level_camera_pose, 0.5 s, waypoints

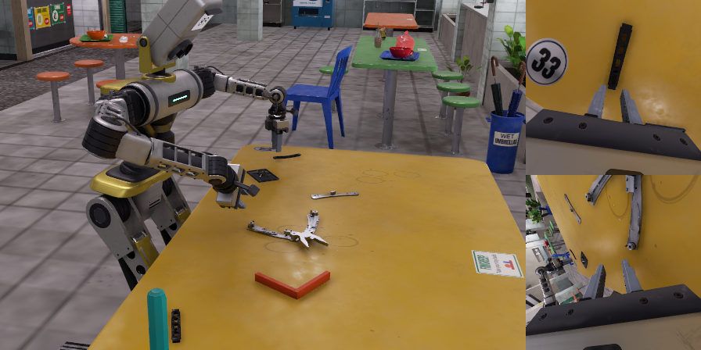R -47 638 1576, 31 65 69, -18 76 -63, 30. L 64 700 2269, 0 100 0, 38 0 -92, 27. Base. Camera 747, 0 34 94, 100 -1 0
R488659644531565569482576437030 L516675817500600500538500408027 B500500500

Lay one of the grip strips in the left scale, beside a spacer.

L516683818500600500539500408027
